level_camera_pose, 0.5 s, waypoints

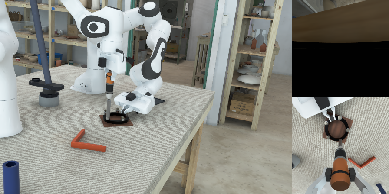R -125 308 1276, 0 100 1, 55 1 -83, 32. L -58 492 1366, -55 41 -73, 80 0 -60, 0. Camera 528, 3 29 96, 100 -9 0
R469577569500600501555501417032 L485623592445541427580500440000

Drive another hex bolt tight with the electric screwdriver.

R469573569500600501555501417001 L485624592445542427580500440000
